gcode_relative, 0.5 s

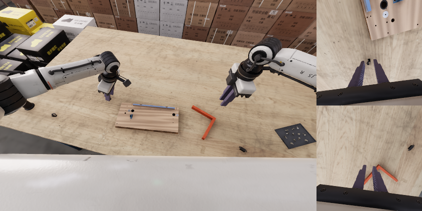R 461 -300 108, 0 0 -100, -100 9 0, 22. L 535 275 35, 7 33 -94, -98 22 0, 31. Base. Camera 138 1 592, 52 1 -86, 1 -100 0

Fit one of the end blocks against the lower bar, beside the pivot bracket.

T2 G91 G1 X-0.8 Y-0.6 Z-17.4 A0.0 B0.0 C0.9 S31.1
